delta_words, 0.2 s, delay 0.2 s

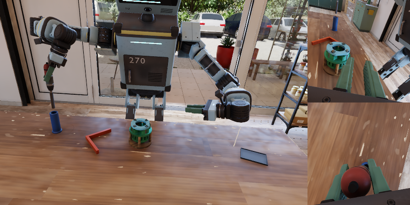R -462 318 855, -44 87 -21, -44 0 90, 32. L 178 403 784, -89 20 40, 40 -3 91, 18. Base. Camera 609, 2 44 90, 100 -5 0

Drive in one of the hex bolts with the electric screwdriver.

R right 80 up 13 near 4 tipaway 6 ccw 21 tipright 4 close 31 L down 2 tipaway 0 B500500500
